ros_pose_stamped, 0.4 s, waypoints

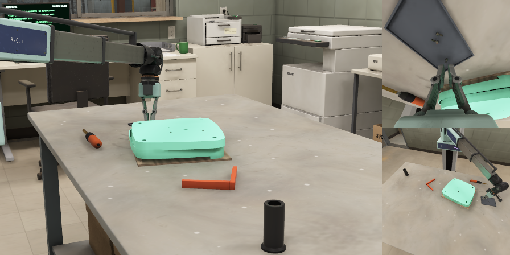R 711 567 36, -11 -18 -98, 85 -53 0, 8. Base. Camera 43 -1250 473, 40 88 -23, 91 -42 -1
pose: {position: {x: 0.7112, y: 0.5668, z: 0.0362}, orientation: {x: 0.870, y: 0.483, z: -0.091, w: 0.051}}
gripper: {position: 0.0085}
base: {forward: 0.0000, left: 0.0000, turn_left: 0.000}

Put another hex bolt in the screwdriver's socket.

pose: {position: {x: 0.7115, y: 0.5663, z: 0.0279}, orientation: {x: 0.871, y: 0.479, z: -0.091, w: 0.050}}
gripper: {position: 0.0092}
